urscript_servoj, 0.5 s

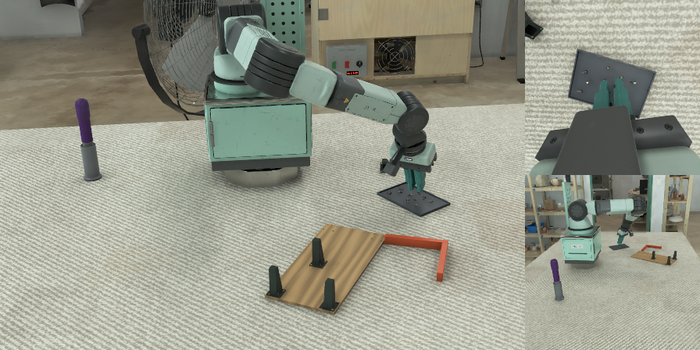R joints -5 86 65 108 -77 48 -45, 208 362 45, -33 20 -92, 52 85 0, 11. Camera 1819 -7 840, -91 0 -42, 3 100 -4
servoj([-0.0873, 1.4974, 1.1322, 1.8898, -1.3465, 0.8339, -0.7885])
rq_move(226)

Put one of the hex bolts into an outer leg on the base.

servoj([-0.0822, 1.5185, 1.1321, 1.8874, -1.3671, 0.8332, -0.7843])
